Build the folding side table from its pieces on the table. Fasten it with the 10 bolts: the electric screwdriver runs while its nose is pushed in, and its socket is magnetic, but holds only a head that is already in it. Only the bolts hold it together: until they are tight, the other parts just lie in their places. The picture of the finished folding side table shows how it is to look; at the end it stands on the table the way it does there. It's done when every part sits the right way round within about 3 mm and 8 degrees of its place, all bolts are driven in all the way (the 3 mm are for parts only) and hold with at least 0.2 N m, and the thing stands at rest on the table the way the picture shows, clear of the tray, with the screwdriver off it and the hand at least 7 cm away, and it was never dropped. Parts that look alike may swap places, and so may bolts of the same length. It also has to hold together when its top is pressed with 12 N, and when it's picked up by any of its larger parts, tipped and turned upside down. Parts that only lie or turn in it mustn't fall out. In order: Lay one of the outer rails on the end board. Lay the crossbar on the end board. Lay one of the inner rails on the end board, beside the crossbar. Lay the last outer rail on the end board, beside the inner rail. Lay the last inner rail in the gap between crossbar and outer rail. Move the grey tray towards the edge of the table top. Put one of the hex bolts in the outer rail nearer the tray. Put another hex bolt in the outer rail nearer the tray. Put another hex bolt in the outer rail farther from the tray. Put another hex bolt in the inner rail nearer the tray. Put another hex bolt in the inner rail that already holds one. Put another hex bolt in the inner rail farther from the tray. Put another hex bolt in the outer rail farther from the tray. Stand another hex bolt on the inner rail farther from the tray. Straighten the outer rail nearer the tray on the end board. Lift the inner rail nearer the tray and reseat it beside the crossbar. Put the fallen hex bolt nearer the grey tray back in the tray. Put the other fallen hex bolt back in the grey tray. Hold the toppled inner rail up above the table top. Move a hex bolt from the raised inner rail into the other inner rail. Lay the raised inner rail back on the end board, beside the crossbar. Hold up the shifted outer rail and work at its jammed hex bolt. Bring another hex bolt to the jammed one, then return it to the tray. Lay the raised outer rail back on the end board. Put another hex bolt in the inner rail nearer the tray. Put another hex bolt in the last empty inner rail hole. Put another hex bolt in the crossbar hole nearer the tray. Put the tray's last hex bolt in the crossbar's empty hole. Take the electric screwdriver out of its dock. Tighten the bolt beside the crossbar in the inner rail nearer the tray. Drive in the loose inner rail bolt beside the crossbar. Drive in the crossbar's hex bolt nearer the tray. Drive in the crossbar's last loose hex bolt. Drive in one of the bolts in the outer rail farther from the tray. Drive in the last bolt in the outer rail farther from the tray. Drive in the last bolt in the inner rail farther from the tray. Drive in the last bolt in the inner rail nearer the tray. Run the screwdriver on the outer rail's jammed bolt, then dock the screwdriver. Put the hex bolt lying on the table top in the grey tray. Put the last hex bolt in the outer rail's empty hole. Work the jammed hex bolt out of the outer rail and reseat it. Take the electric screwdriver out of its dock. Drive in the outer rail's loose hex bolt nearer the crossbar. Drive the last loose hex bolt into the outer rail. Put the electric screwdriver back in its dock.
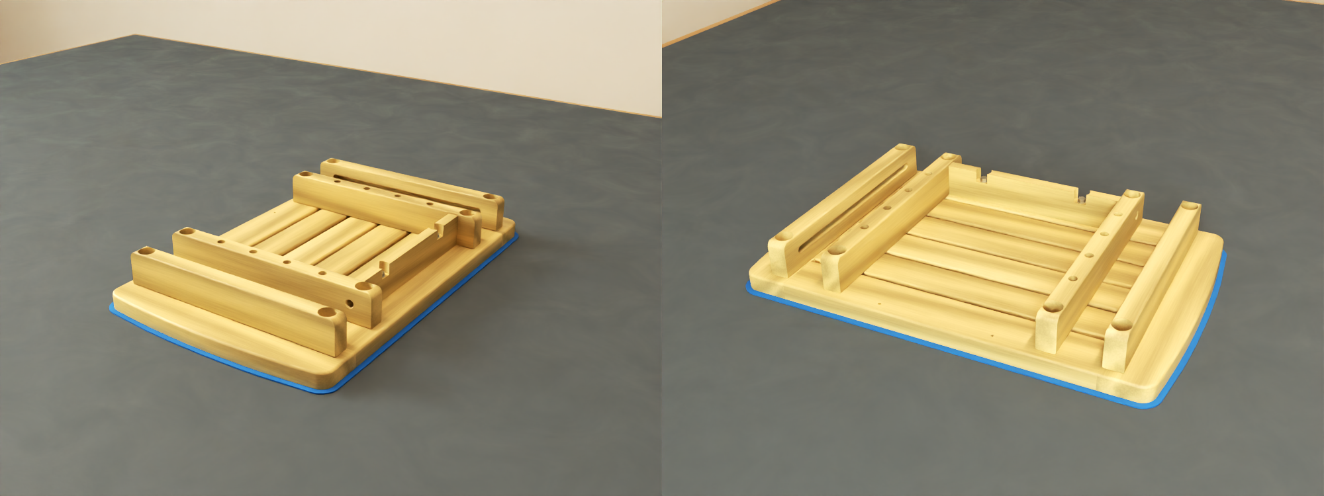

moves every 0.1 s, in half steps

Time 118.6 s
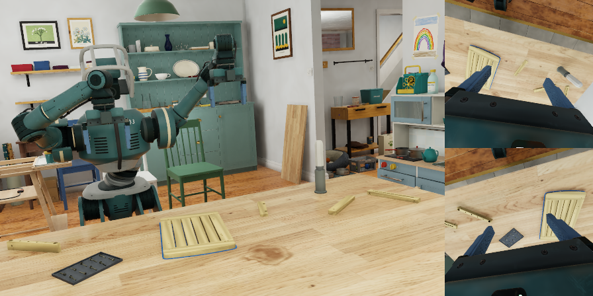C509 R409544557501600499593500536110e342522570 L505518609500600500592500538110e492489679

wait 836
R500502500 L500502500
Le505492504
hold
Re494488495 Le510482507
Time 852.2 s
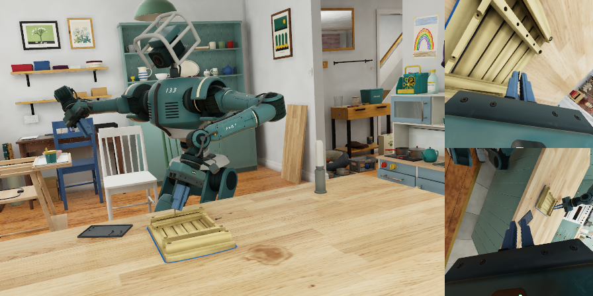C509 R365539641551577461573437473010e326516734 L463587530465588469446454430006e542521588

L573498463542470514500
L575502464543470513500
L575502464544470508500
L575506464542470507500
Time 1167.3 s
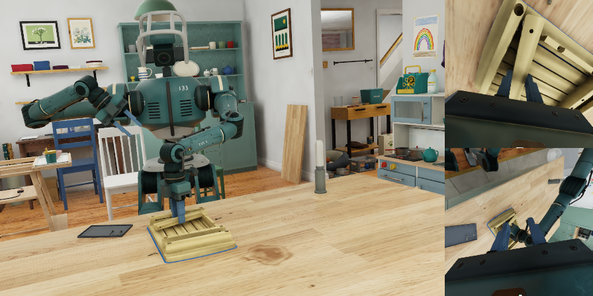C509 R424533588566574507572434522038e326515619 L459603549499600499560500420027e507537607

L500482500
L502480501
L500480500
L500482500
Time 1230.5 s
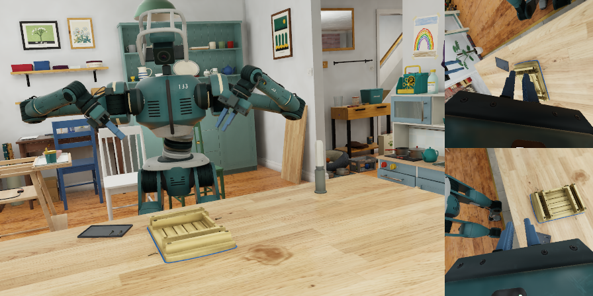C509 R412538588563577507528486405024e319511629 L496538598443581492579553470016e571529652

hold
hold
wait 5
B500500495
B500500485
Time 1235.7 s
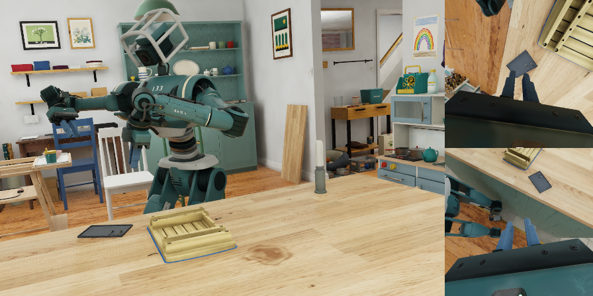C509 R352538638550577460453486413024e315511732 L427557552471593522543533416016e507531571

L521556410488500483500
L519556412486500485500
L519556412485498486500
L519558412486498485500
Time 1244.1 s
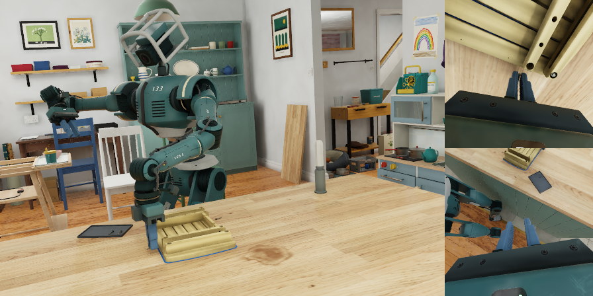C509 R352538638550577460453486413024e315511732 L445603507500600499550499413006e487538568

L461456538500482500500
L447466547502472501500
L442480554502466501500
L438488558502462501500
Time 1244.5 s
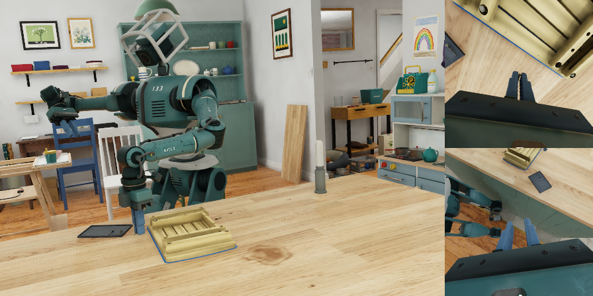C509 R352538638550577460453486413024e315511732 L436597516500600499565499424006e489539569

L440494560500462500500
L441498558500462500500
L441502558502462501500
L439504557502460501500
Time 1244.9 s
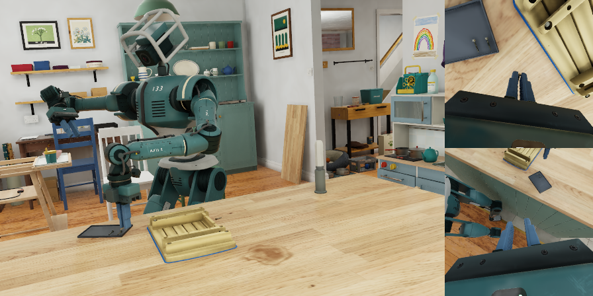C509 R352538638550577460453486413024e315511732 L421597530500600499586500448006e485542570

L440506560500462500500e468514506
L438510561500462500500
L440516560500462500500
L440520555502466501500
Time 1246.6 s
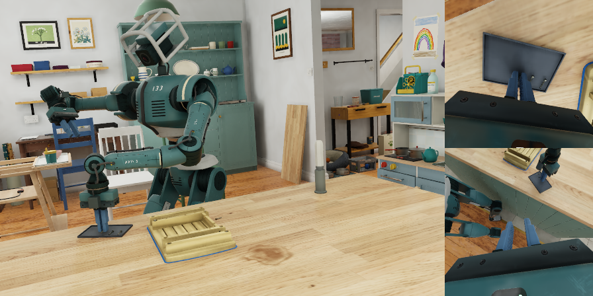C509 R352538638550577460453486413024e315511732 L398607552500600499599500487006e469552576

hold
L498504499
L498506499
L498506499
L501506498
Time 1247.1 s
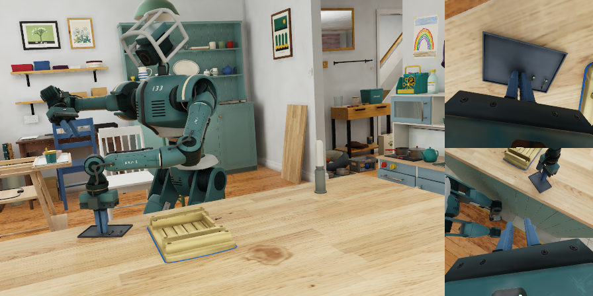C509 R352538638550577460453486413024e315511732 L398608552500600499599500487006e469552576

L500506500
L500506500
L500506500
L500506500
L500500500
hold
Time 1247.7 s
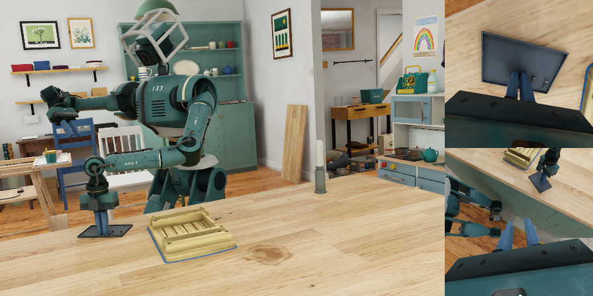C509 R352538638550577460453486413024e315511732 L398608551500600499599500486006e469552576

hold
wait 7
L500500500500500500514
L500500500500500500508
hold
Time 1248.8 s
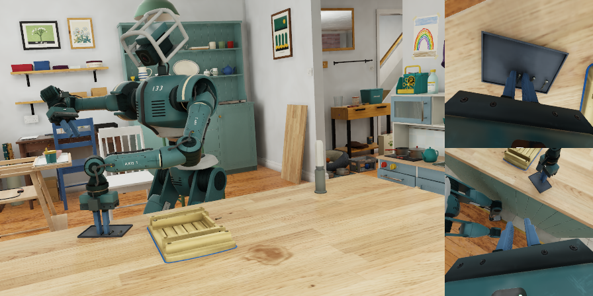C509 R352538638550577460453486413024e315511732 L398608551500600499599500487014e469552576

hold
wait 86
L500496500
L500482500
L502462501500502500500
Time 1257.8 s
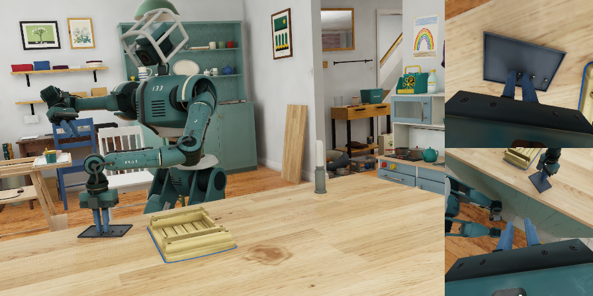C509 R352538638550577460453486413024e315511732 L398606552500600499599500486014e469552576

L504442505503506502500
L506428512505512506505
L510422520507520510500
L514422528511528516500
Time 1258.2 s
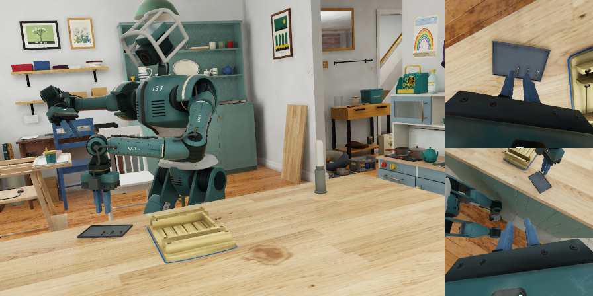C509 R352538638550577460453486413024e315511732 L399590555494600504597507475019e473548573

L520422533511530518497
L524422538510530520500
L526422542510532520500
L527424543510532520500
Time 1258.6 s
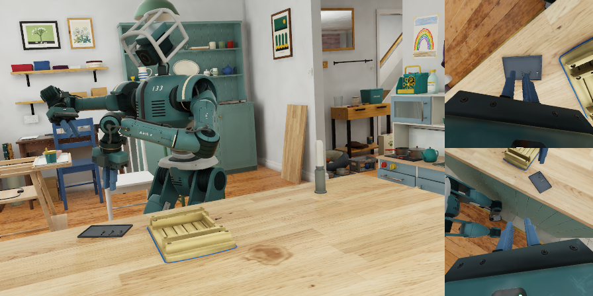C509 R352538638550577460453486413024e315511732 L405573563481597513586523455016e483545571

L527426543509532522500e546482495
L529426545507530523500
L528424546506530525500
L528424546505530524500
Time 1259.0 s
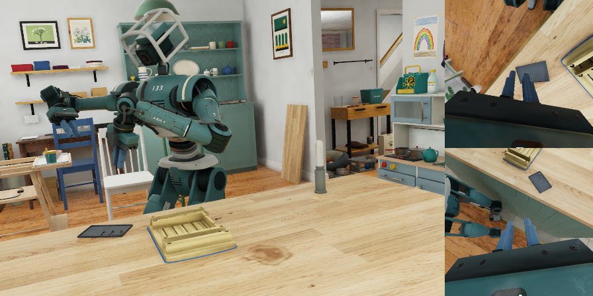C509 R352538638550577460453486413024e315511732 L410559572469593522571537440016e493542571

L529424547505530524500
L529426547503528525500
L526434542502526524500
L521444536501522521500
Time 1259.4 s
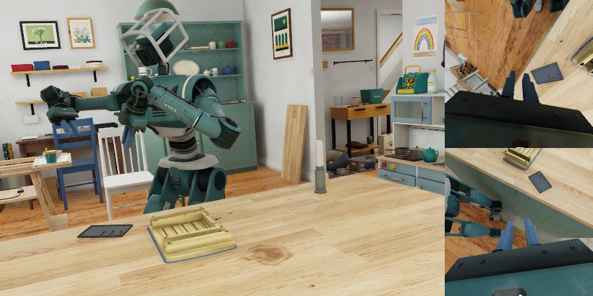C509 R352538638550577460453486413024e315511732 L417542582458585531546550427016e500539571

L515460526502516517500
L509476517503510510500
L504488508
hold
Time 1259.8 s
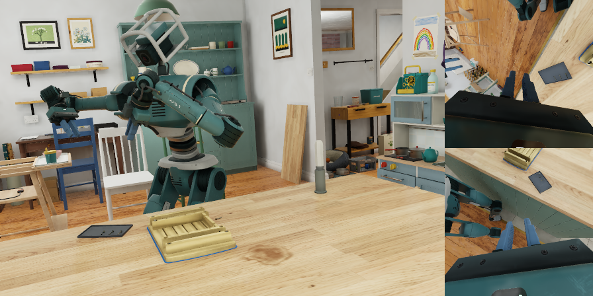C509 R352538638550577460453486413024e315511732 L419537585454582535539553425016e502538572

L500500500500500500500
hold
hold
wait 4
B500500508
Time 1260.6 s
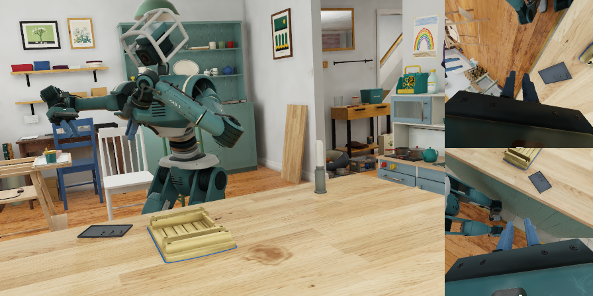C509 R352538637550577460453486413024e315511732 L419537585454582535539553425016e502538572

B500500523
B500500541
B500500554
L500500500 B500500560
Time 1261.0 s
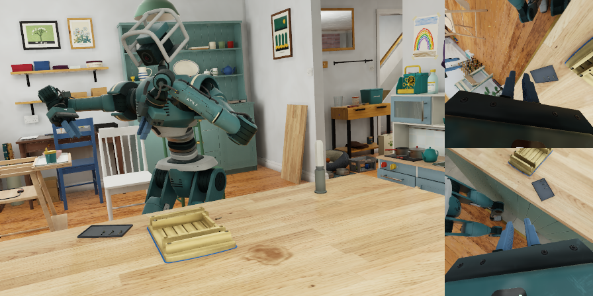C509 R359538626555577467464486408024e311511718 L432537583450582528548553430016e514538579

B500500559
B500500550
B500500534
B500500515
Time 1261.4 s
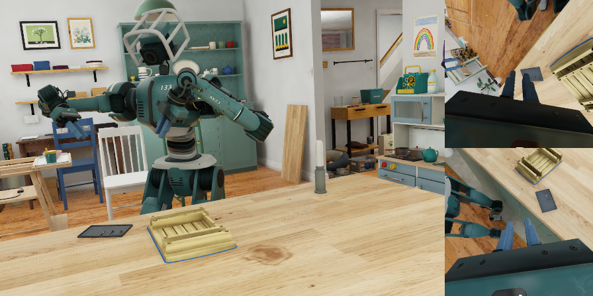C509 R368538616558577475477486404024e307511698 L445537583447582522557553437016e529538591

hold
hold
hold
hold
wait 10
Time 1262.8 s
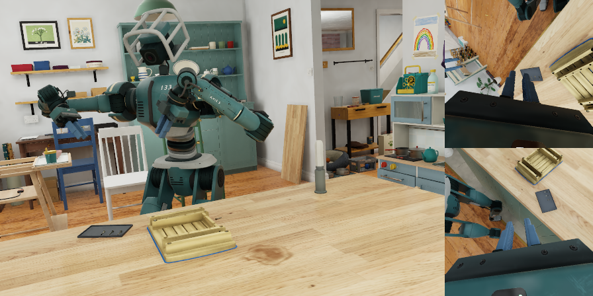C509 R368538616558577474477486404024e307511698 L445537583447582522557553437016e530538591

L504504498
L512518491496500495500
L526536482494500488500
L543556473493500482500
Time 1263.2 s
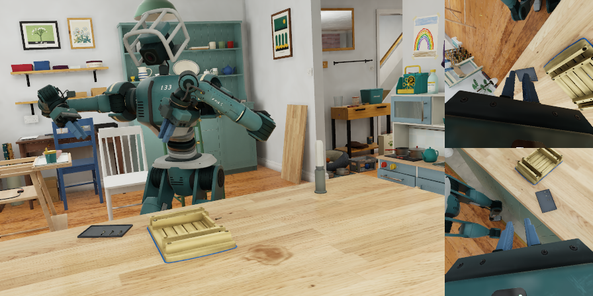C509 R368538616558577474477486404024e307511698 L449543580452586519560548436016e532538592

L555572464491500478500
L560580460489500474500
L561582459488500473500
L563586460487500470500
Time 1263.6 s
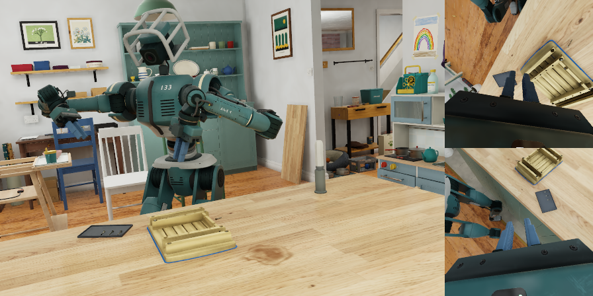C509 R368538616558577474477486404024e307511698 L462560572469594513567531433016e539538598

L562586462487500470500
L559588465488500473500
L558592466488500473500
L554592468488500476500
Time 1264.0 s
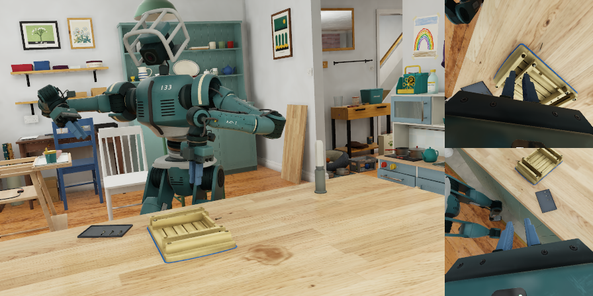C509 R368538616558577474477486404024e307511698 L475580564489599505571511431016e542539601

L549590472490500477500
L539586479492500484500
L526576485494500491500
L517556491496500495500
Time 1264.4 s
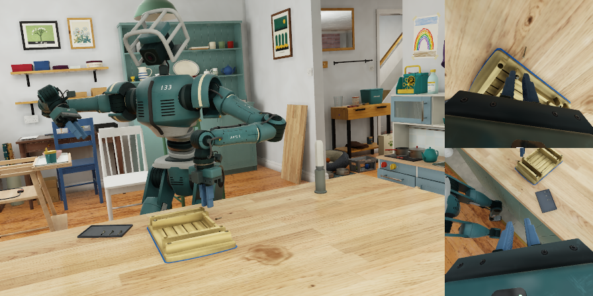C509 R368538616558577474477486404024e307511698 L482597560499600500572500430016e543542604

L506536495
L501518498
hold
hold
hold
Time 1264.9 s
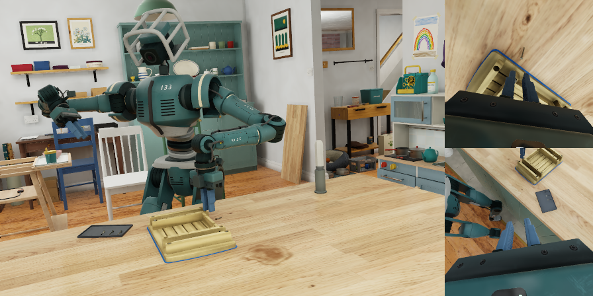C509 R368538616558577474477486404024e307511698 L483599560500600499572500430016e543542605

hold
hold
hold
hold
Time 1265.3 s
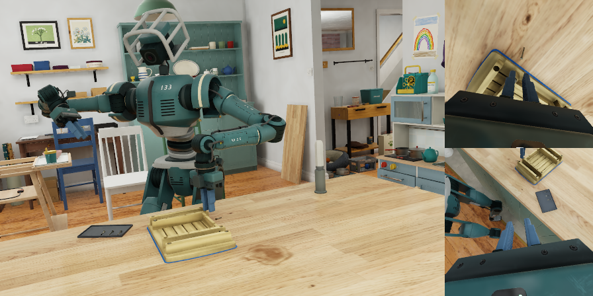C509 R368538616558577474477486404024e307511698 L483599560500600499572500430016e543542605

hold
hold
hold
hold
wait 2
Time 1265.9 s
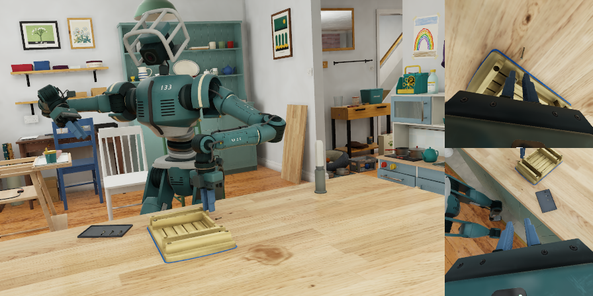C509 R368538616558577474477486404024e307511698 L483599560500600499572500430016e543542605

hold
hold
hold
hold
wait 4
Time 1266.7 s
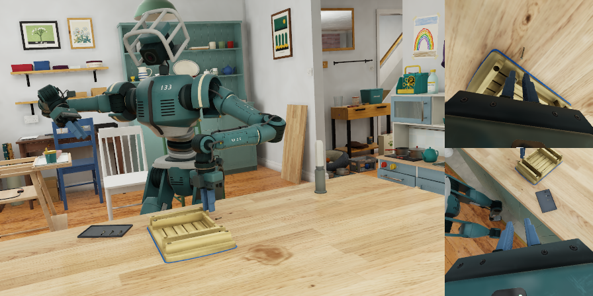C509 R368538616558577474477486404024e307511698 L483599560500600499572500430016e543542605

hold
hold
hold
hold
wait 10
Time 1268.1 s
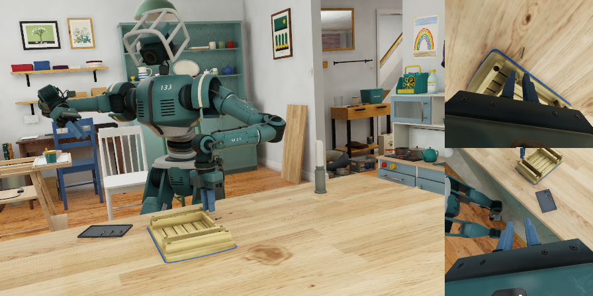C509 R368538616558577474477486404024e307511698 L483599560500600499572500430016e543542605

hold
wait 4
L502512501
L505514506
L514518515
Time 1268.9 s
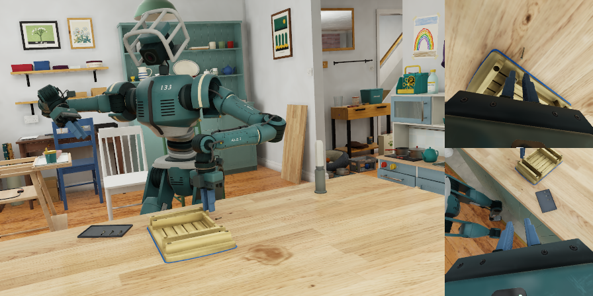C509 R368538616558577474477486404024e307511698 L483599560499600499572500430016e544542605

L522526524501502498500
L528536529
L530548523
L518538513501502498500
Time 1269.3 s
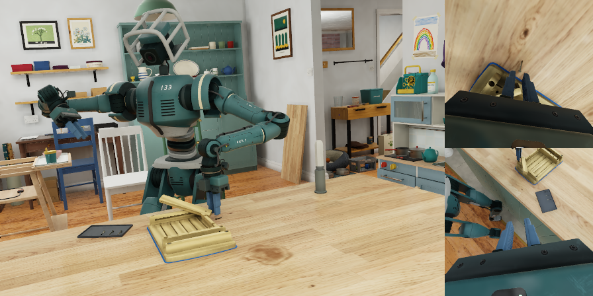C509 R368539616558577475477486404024e307511698 L487605565499600499571500429016e548540609

L507518508
L503512502
L501512498
L500508500
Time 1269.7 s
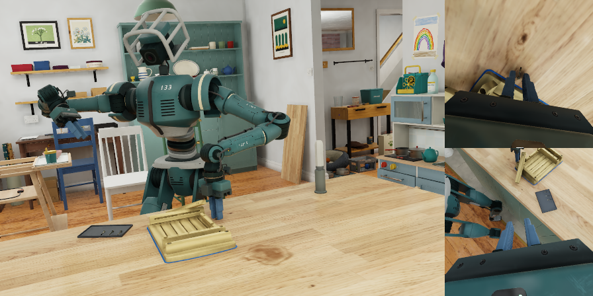C509 R368538616558577474477486404024e307511698 L489608566500600499570500429016e548541610

L499504502
L499504502
hold
hold
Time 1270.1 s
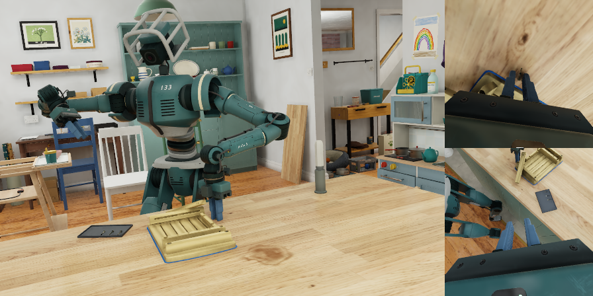C509 R368538616558577474477486404024e307511698 L488609566500600499570500429016e548541610

L500500500500500500484
hold
hold
hold
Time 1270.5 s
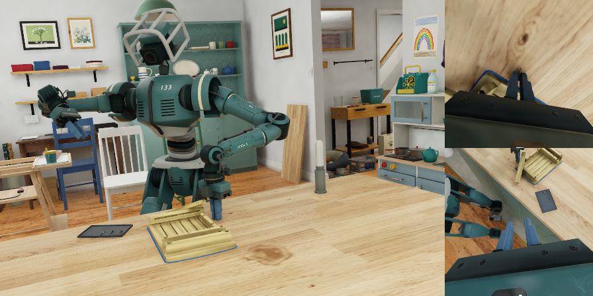C509 R368538616558577474477486404024e307511698 L488609566500600500570500429006e548541610

hold
hold
hold
hold
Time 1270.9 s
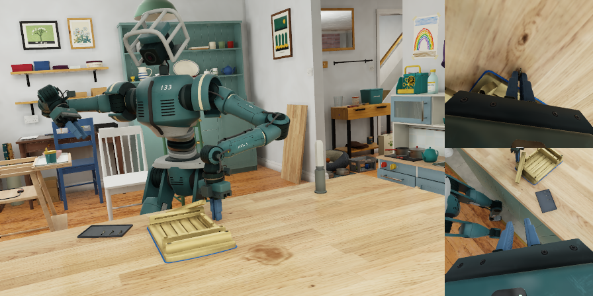C509 R368538616558577474477486404024e307511698 L488609566500600499570500429006e548541610

hold
hold
hold
hold
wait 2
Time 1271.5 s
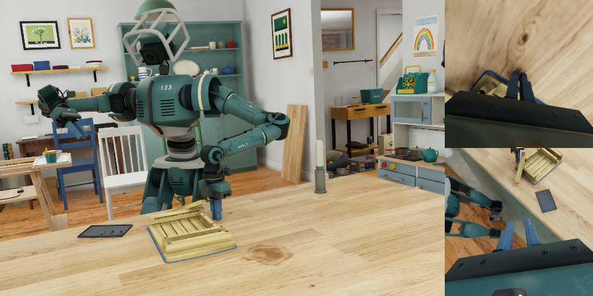C509 R368538616558577474477486404024e307511698 L488609566500600499570500429006e548541610

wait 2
L500492500
L498482499
L488470499500506500500
L471462495500516500500
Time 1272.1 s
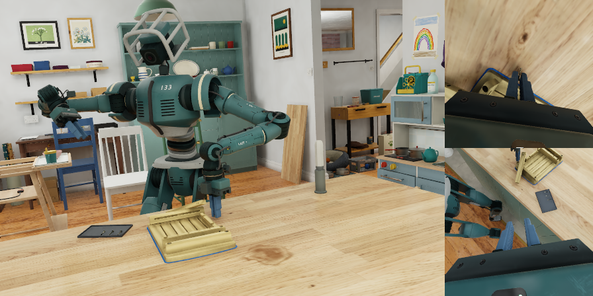C509 R368538616558577474477486404024e307511698 L488605566500600499569500428006e548540609

L450466492500528500500
L437476490500542500500
L432484491500552500500
L428488493500556500500
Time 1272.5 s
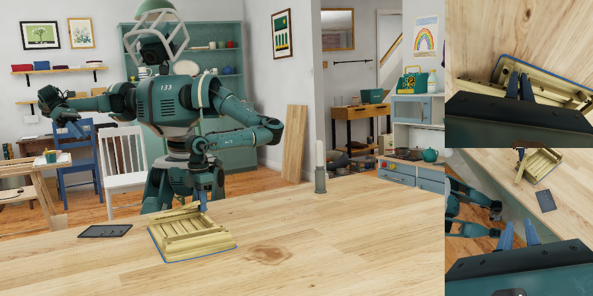C509 R368538616558577474477486404024e307511698 L475600564499600500545500411006e539545603

L428490493500556500500
L429494491500556500500
L428494493500558500500
L426494492500558500500
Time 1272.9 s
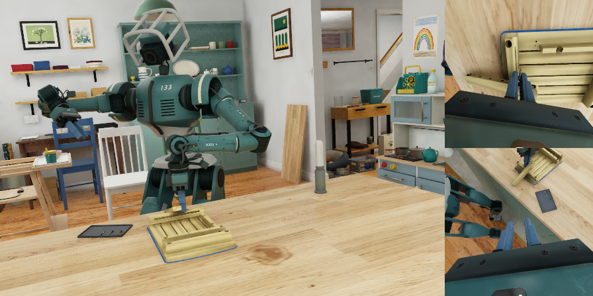C509 R368538616558577474477486404024e307511698 L461598562500600500509500400006e526549595

L427494490499558502500
L426496492499558502500
L428498493499556502500
L427500490500558500500
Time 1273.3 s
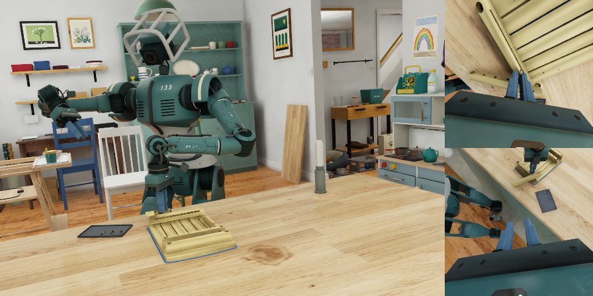C509 R368538616558577474477486404024e307511698 L443597560499600500462500408006e513550589

L428502488500558500500
L427502490499558502500
L426502492499556502500
L426502492499556502500
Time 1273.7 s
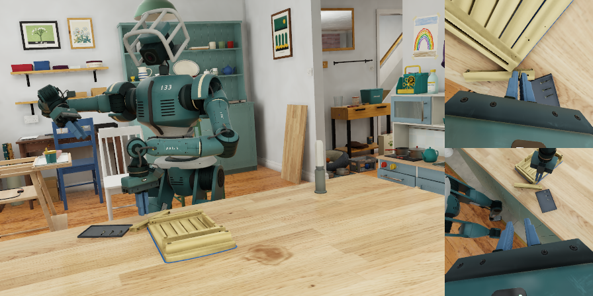C509 R368538616558577474477486404024e307511698 L428597558500600501426500432006e498549585

L426504492500558500500
L427504490498558499500
L426506489497558500500
L426508489499558502500
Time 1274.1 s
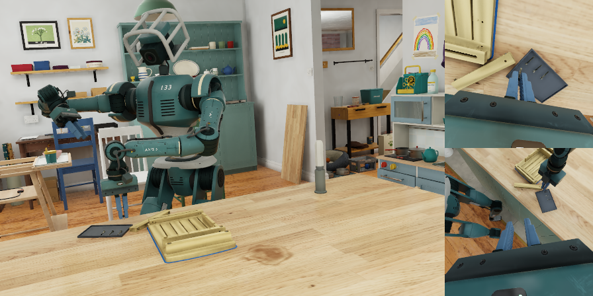C509 R368538616558577474477486404024e307511698 L412599555500600500405500469006e482545583

L426512492499556502500
L426514492499550502500
L432520491500540500500
L442526491500528500500
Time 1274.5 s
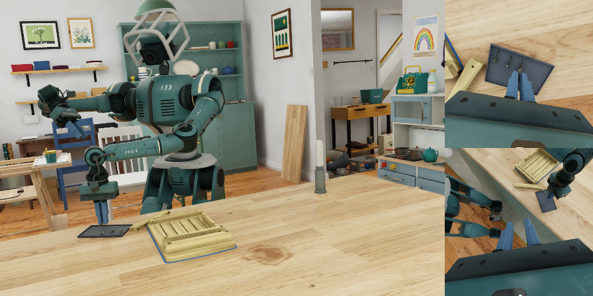C509 R368538616558577474477486404024e307511698 L396602553501600501400500506006e463541586

L459526494499516502500
L478522496
L492514497
hold
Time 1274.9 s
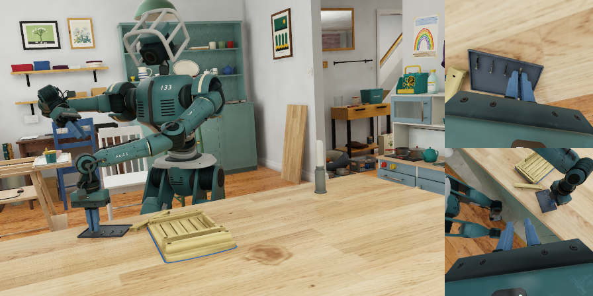C509 R368538616558577474477486404024e307511698 L390606552500600500401500513006e455541590

L500502500500500500500
hold
hold
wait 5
L500504500
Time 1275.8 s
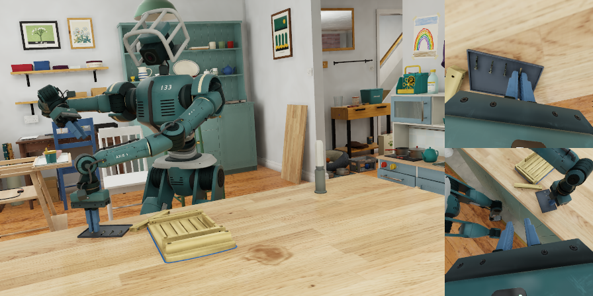C509 R368538616558577474477486404024e307511698 L390607552500600500401500513006e455541590

L500508500
L500508500
L499506502
L500504503
